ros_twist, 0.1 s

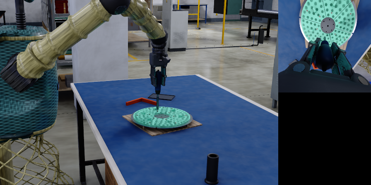R 697 -2 192, 0 1 -100, -99 -15 0, 34. Base. Camera 370 -1765 646, 12 95 -27, 99 -13 0

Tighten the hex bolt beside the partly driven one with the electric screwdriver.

twist: {linear: {x: 0.002, y: -0.001, z: 0.009}, angular: {x: 0.00, y: 0.00, z: 0.00}}
gripper: {position: 0.024}
cmd_vel: {linear: {x: 0.000, y: 0.000}, angular: {z: 0.00}}
